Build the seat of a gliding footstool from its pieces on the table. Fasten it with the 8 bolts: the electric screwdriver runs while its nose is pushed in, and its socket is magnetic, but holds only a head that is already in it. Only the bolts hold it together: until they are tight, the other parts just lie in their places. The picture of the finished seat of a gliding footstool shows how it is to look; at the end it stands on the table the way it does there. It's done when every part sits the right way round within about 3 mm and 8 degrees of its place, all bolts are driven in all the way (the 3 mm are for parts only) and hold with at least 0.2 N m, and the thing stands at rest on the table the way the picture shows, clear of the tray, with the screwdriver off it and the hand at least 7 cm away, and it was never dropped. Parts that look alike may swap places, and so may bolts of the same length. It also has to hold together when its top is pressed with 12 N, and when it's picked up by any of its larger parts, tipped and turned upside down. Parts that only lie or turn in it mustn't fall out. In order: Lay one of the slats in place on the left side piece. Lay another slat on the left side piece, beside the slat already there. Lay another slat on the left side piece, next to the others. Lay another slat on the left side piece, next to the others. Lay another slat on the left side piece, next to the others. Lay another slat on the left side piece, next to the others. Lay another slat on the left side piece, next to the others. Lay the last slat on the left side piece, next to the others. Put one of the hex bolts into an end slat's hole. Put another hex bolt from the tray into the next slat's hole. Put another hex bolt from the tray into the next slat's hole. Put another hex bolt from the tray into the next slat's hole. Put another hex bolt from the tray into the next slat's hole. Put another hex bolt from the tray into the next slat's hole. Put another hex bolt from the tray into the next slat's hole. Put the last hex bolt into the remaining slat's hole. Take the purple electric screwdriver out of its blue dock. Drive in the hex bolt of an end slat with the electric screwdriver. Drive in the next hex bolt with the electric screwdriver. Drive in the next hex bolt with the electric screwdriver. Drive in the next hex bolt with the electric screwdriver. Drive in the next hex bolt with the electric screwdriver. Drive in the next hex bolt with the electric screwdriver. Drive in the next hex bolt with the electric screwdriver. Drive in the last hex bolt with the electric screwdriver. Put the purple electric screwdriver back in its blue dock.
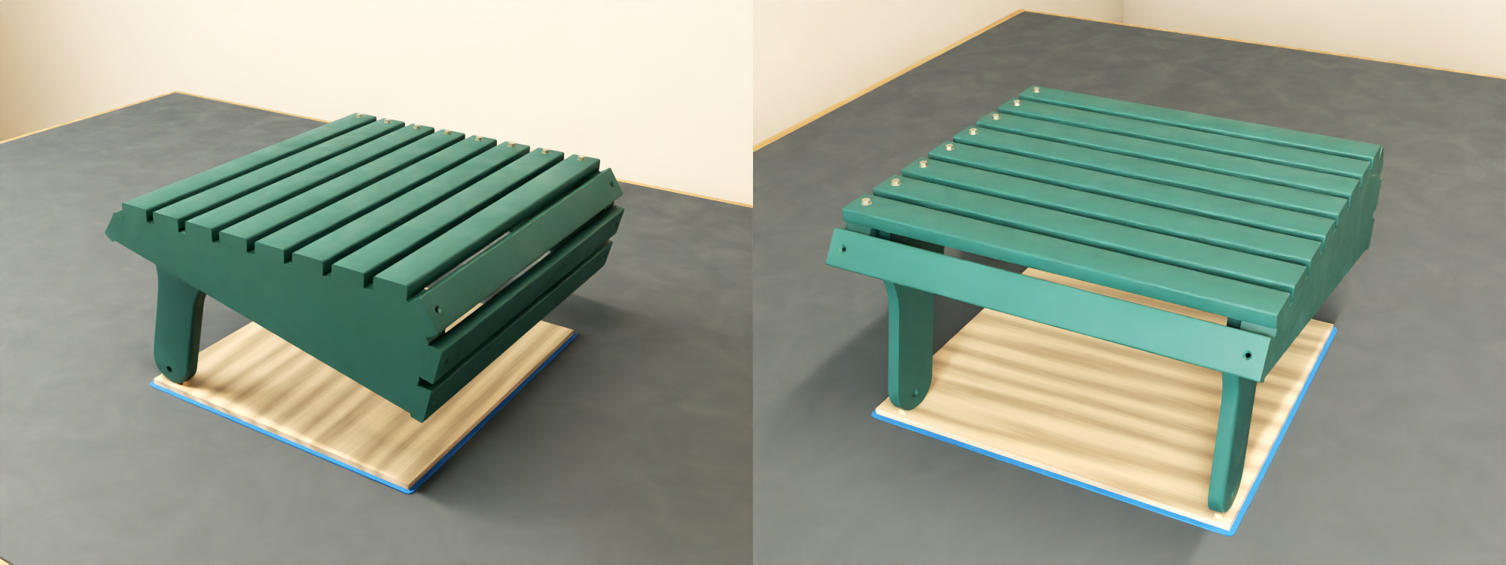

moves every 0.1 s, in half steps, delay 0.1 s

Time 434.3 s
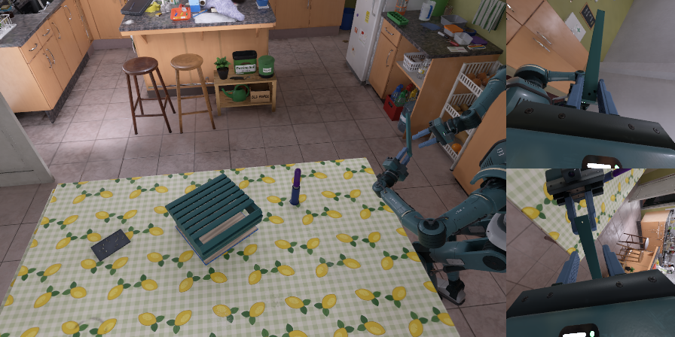C544 R678730532432570523433429520044e770668568 L669738529561460568432430520026e655740421

B531467532
B532466534
B533465536
B534464537
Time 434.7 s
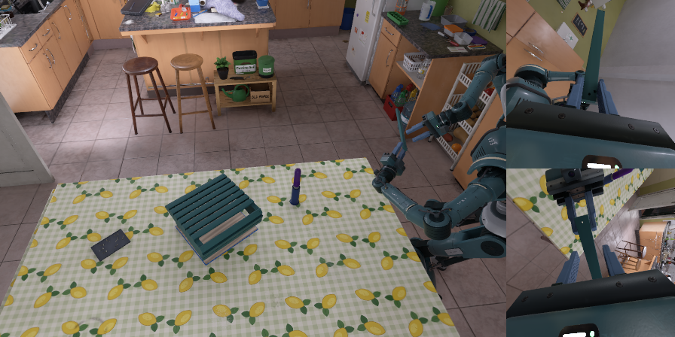C544 R675730542430570516431429513044e763668587 L667738538554460574430430513026e663740429

B534463537
B535462537
B535462538
B535463538
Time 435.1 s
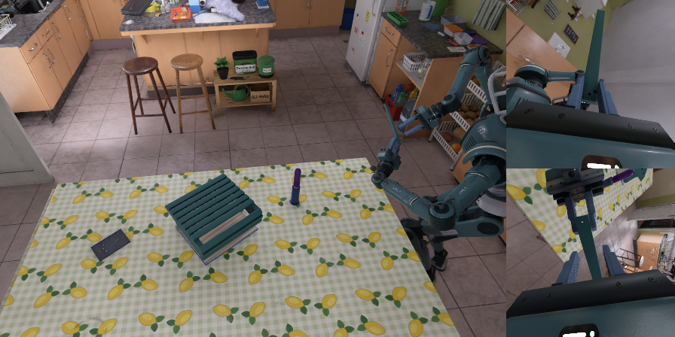C544 R670730553429570508430429505044e753668607 L662738548545460580429430505026e671740439

B534464537
B533465536
B532465535
B531466533
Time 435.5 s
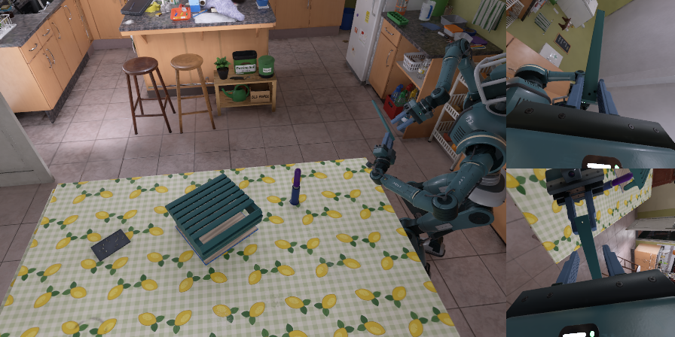C544 R664730563429570500430429497044e740668626 L657738557536460585429430497026e679740449

B529468531
R500500500 B527471529
B525473528
B523475525
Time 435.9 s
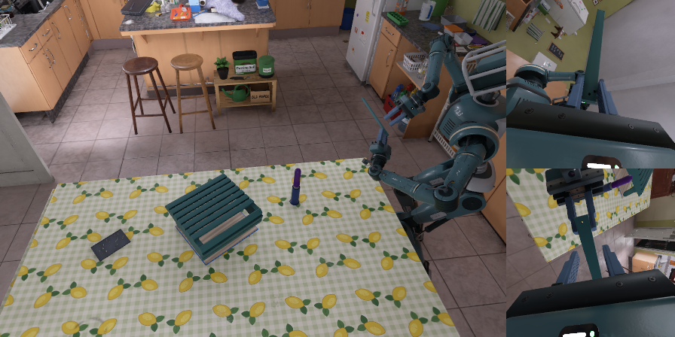C544 R658730571429570493430429491044e728668641 L652738564527460588430430490026e684740459

B521478522
B518481519
B515483517
B512486514
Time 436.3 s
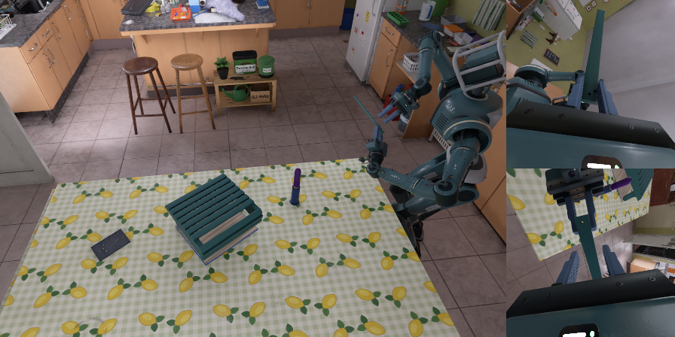C544 R654730576430570488431429486044e718668651 L648738569522460589430430486026e687740467

B509490510
B506493506
B503496503
B501498502
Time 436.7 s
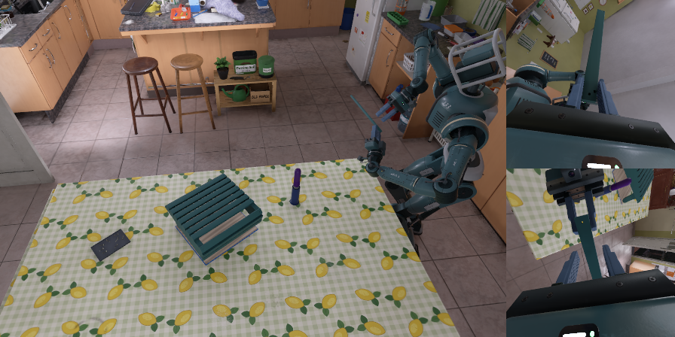C544 R652730578430570486432429484044e713668655 L646738571519460590431430484026e688740470

B500498502
B500495504
B500492506
B501489508
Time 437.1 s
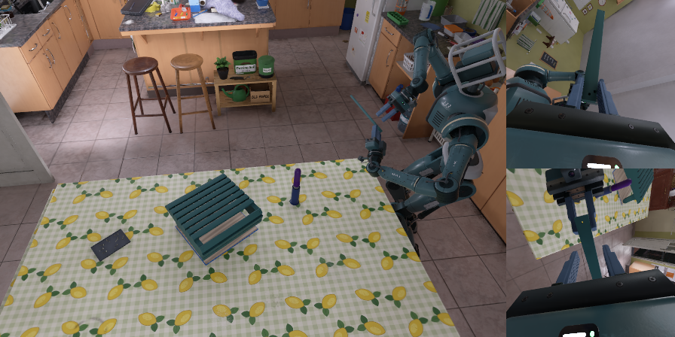C544 R652730578430570486432429484044e713668656 L647738571518460590431430483026e689740471

B501487509
B502484511
B502482513
B502479515
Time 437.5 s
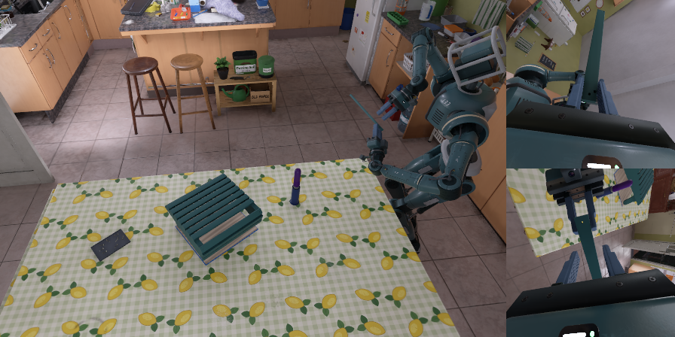C544 R654730581431570484432429481044e712668660 L648738574516460590431430481026e693740474

B501477516
B502475518
B502473519
B502471521
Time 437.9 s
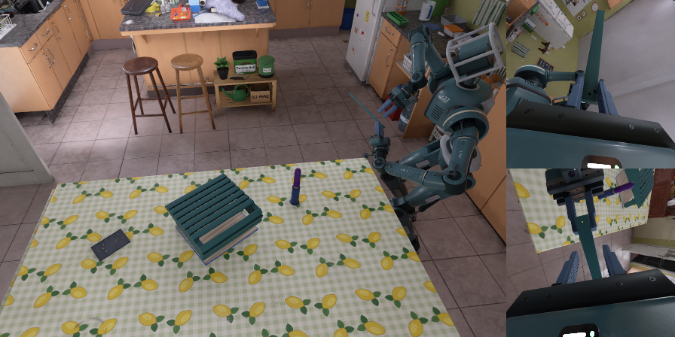C544 R657730586432570480433429478044e710668668 L651738578511460591433430477026e701740481

B503470522
B503468523
B503467524
B503465525
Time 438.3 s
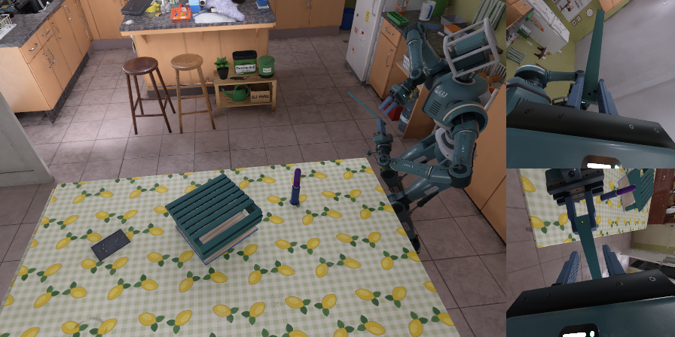C544 R659730592433570476435429473044e708668677 L655738584505460592434430473026e711740491

B503464526
B503463527
B504462527
B504461528
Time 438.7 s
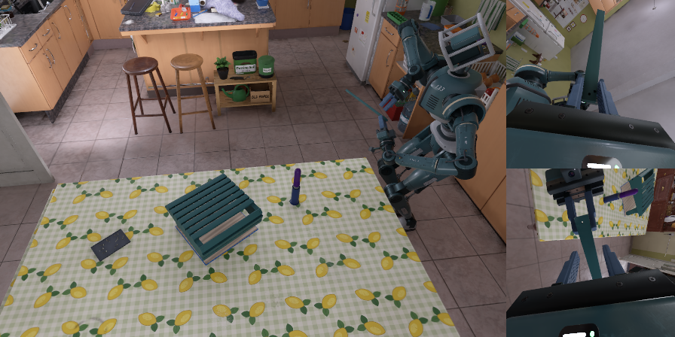C544 R663730600435570470437429468044e704668688 L659738592497460592437430468026e722740503

B503461528
B503461528
B504461528
B504460529
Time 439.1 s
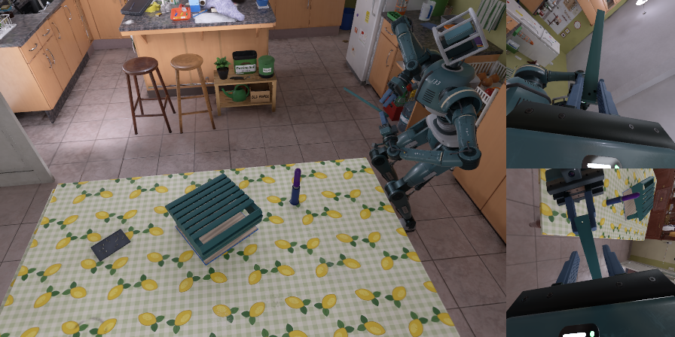C544 R665730608438570465440429463044e698668700 L662738600489460591440430462026e732740517

B504460529
B503461528
B503462527
B503463527
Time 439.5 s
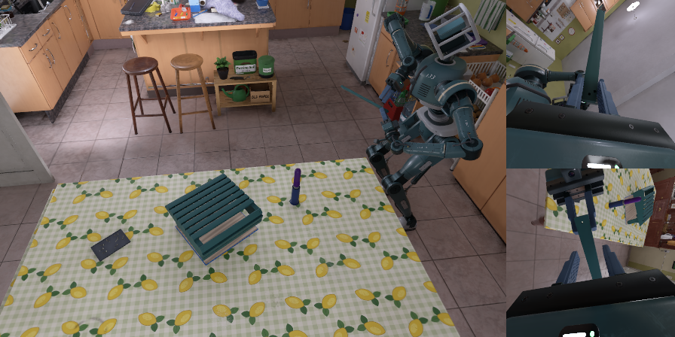C544 R667730617441570459444429458044e692668712 L664738609481460590443430457026e742740532

B503464526
B503465525
B503466525
B503467524
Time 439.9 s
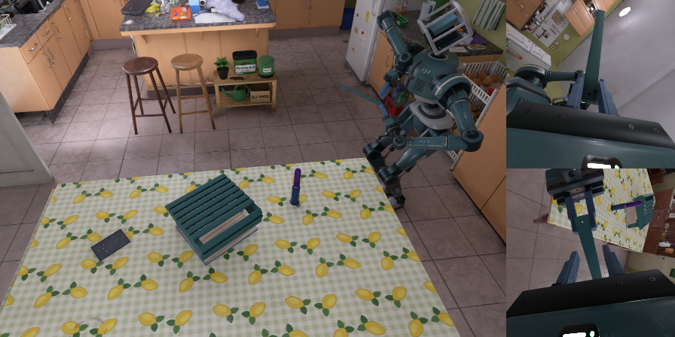C544 R668730626445570455447429454044e685668722 L666738617474460588447430453026e749740546

B503469522
B503471521
B502472520
B502474519
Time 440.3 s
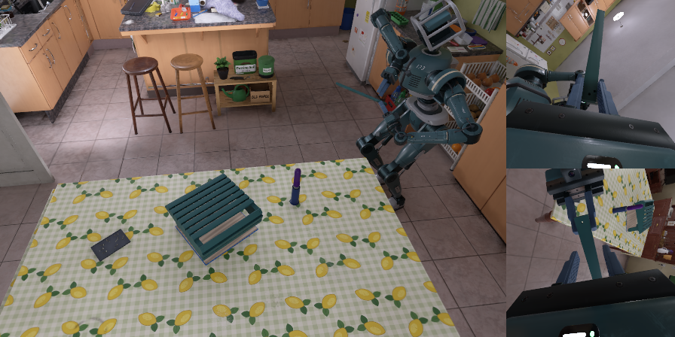C544 R668730632448570451451429450044e678668730 L666738623468460586450430449026e755740559

B502476517
B502479515
B501481513
B501484512
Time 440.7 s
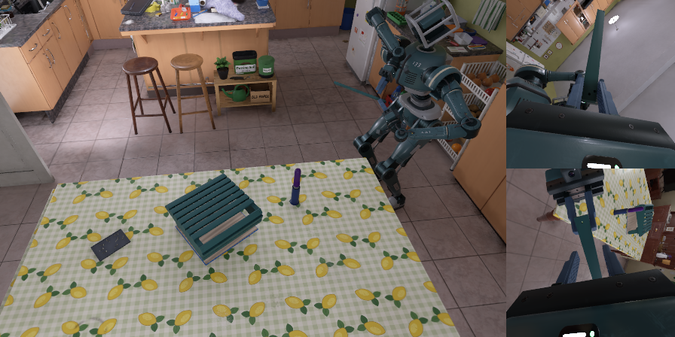C544 R667730638451570449453429448044e673668736 L667738629464460584453430447026e758740570

B501486510
B501488509
B501491507
B501494505
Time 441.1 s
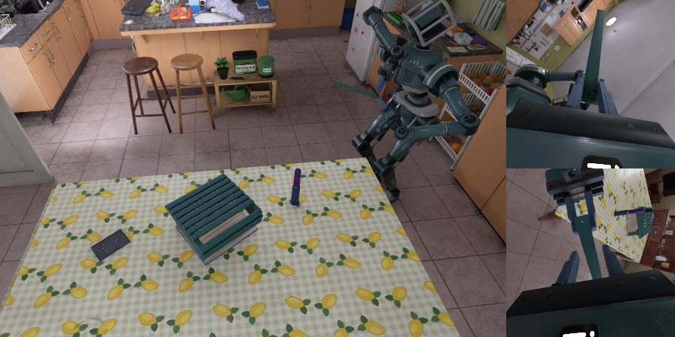C544 R667730641452570447455429446044e670668739 L667738632461460583454430445026e760740576

B500496502
B501498501
B506497505
B514493512
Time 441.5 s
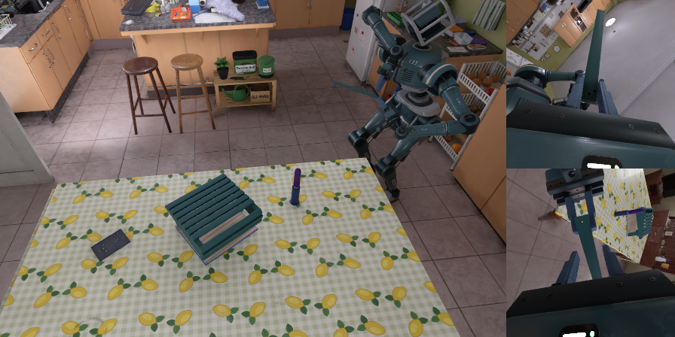C544 R667730641452570447455429446044e668668740 L667737632461460583455430445026e760740578

B523488520
B532483527
B540479533
B547476538
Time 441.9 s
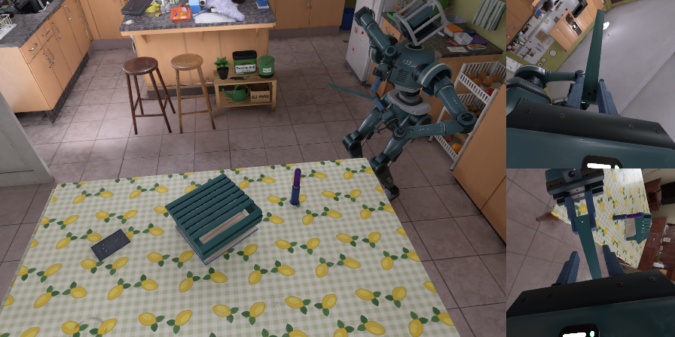C544 R660730638456570444459429443044e657668737 L660738628455460580459430442026e758740580

B552474542
B556473546
B559472548
B561471549
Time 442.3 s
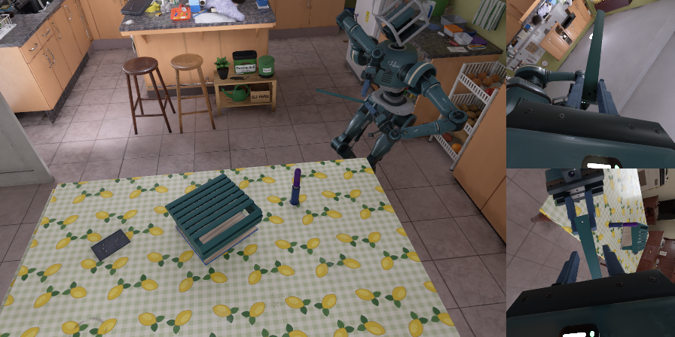C544 R644730629464570438467429438044e629668727 L645738620445460574467430437026e749740584

B560471549
B558471548
B555473546
B551475542
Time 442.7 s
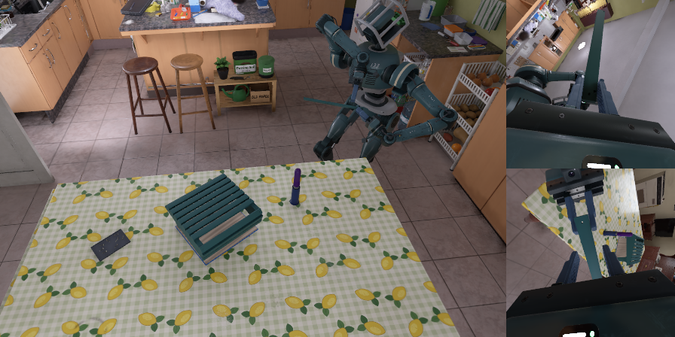C544 R628730616474570434476429434044e599668712 L631738608435460565476430433026e739740588

B545478537
B539481532
B531484526
B522488519
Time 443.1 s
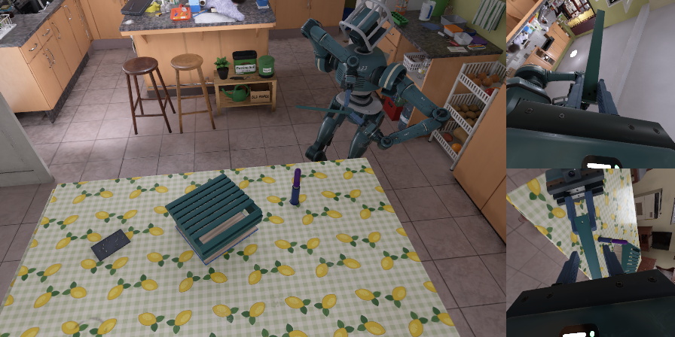C544 R618730606481570431484429432044e577668696 L622738597428460557484430431026e731740590

B513493511
B505497504
B502497503
B504494505
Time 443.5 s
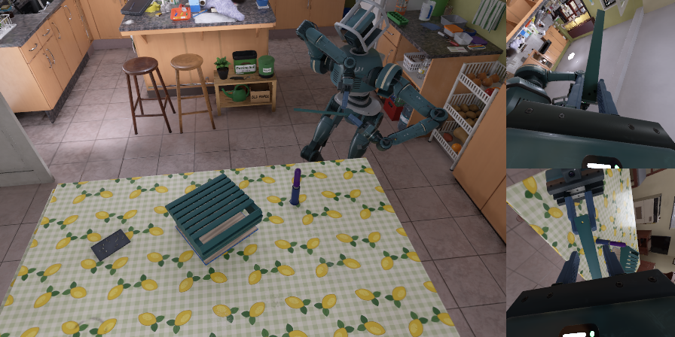C544 R616730603483570431486429431044e570668691 L620738595427460555486430430026e728740591

B507490509
B510486513
B513482518
B516478521
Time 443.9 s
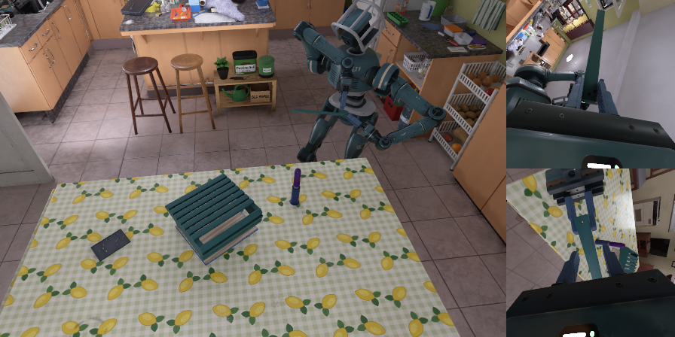C544 R613730603485570430488429431044e566668689 L618738594425460553488430430026e726740593

B518475523
B520472526
B522470529
B524468531
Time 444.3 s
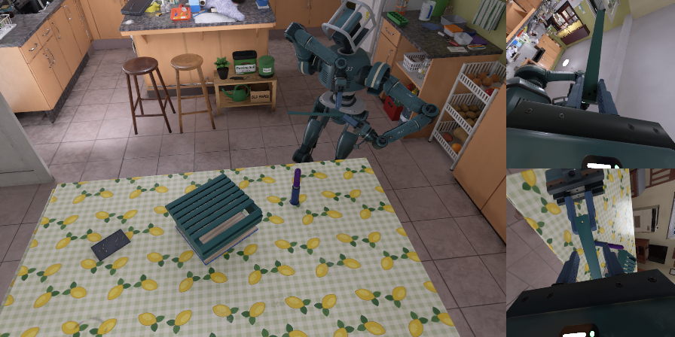C544 R607730601490570429493429430044e554668684 L612738593421460547493430429026e721740600

B525466532
B526465533
B526464535
B527463536
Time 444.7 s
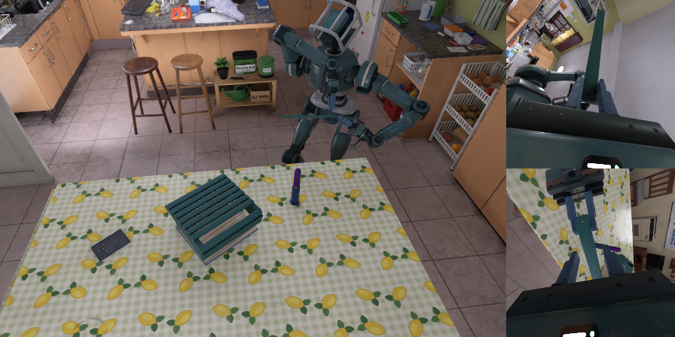C544 R599730598498570429500429430044e538668676 L604738591417460539501430429026e712740608

B527463535
B527464535
B526465534
B526465533
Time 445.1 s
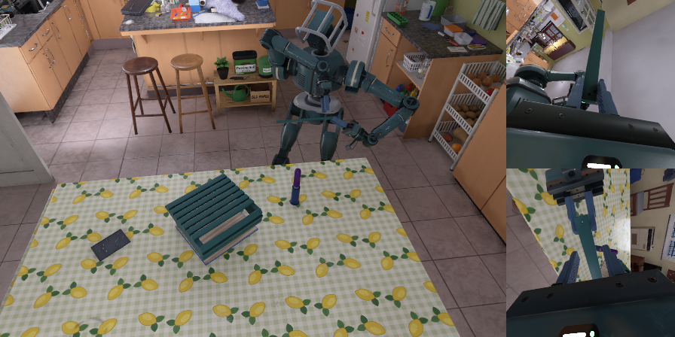C544 R590730595505570429508429430044e522668665 L597738588413460529508430429026e702740617

B524467532
B523469530
B521471527
B519474525
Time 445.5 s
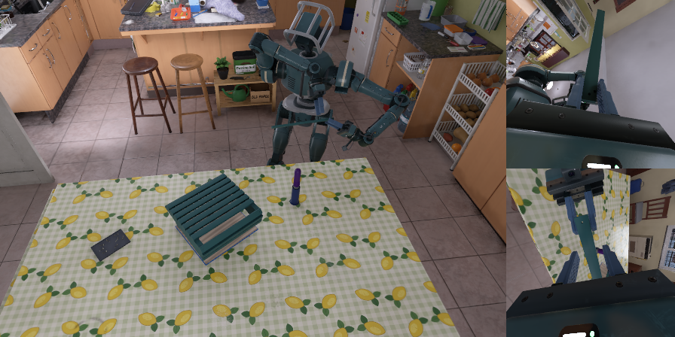C544 R583730591512570430514429431044e508668654 L590738584411460521515430430026e692740624

B516477522
B514480519
B511484515
B509488512
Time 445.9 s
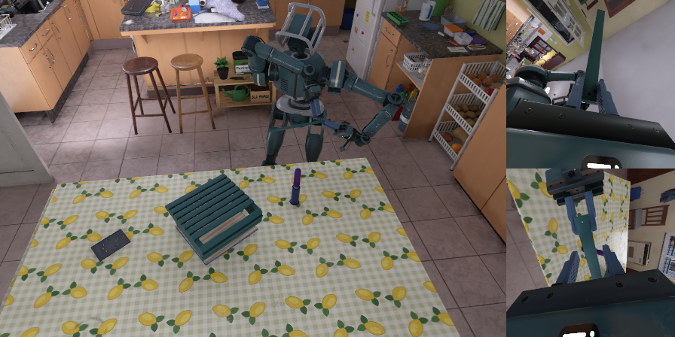C544 R579730587517570431519429432044e499668645 L586738582409460515519430432026e685740628

B506491508
B503495504
B504499504
B512502510
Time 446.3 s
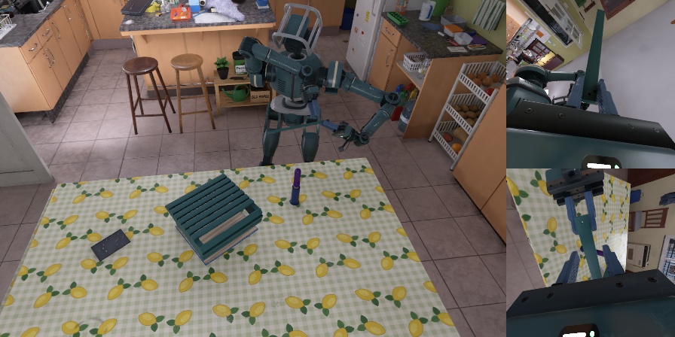C544 R577730586518570431520429433044e496668642 L584738581409460513521430432026e682740629

B524505520
B537507530
B547509538
B555511544
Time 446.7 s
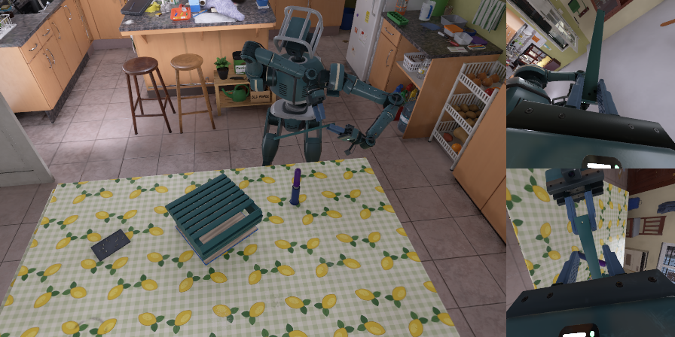C544 R584730576523570432525429435044e498668629 L592737571408460507526430434026e685740626

B559512549
B561512551
B560512549
B556512546
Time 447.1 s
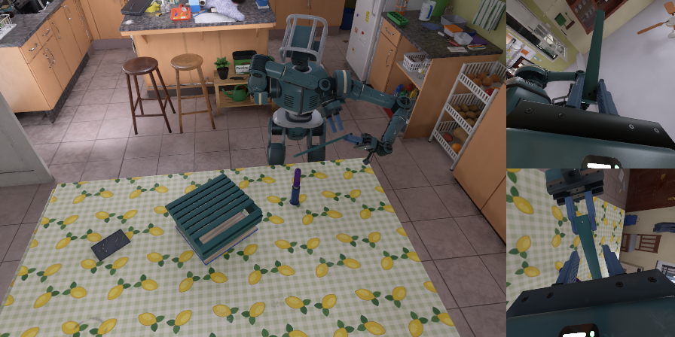C544 R601730553533570437534429439044e508668594 L610738549408460493535430438026e693740619

B549510541
B540508533
B529505524
B516503514
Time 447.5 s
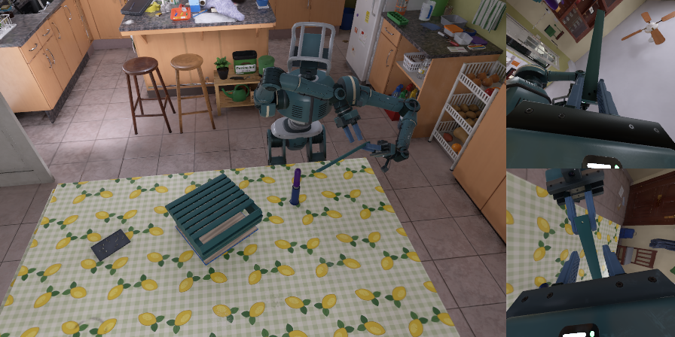C544 R617730537540570441541429443044e520668565 L626738535410460482542430443026e701740613

hold
hold
hold
hold
